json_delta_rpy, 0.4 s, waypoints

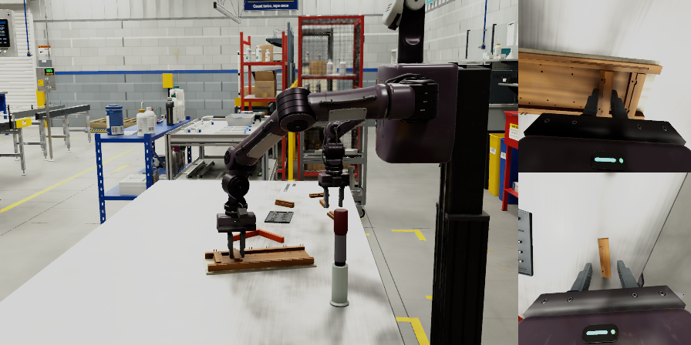R 241 -454 814, 0 0 -100, -95 -30 0, 46. L 550 80 796, 0 0 -100, 97 26 0, 21. Base. Camera 344 1623 1336, 9 -98 -19, -100 -9 -1

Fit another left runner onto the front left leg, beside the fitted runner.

{"right": {"position": {"x": 0.1, "y": -0.1, "z": -0.1}, "rotation": {"roll": -0.1, "pitch": 0.0, "yaw": 0.0}}, "left": {"position": {"x": 0.0, "y": -0.5, "z": -7.4}, "rotation": {"roll": 0.3, "pitch": 0.0, "yaw": 0.0}, "grip": 0.00}}
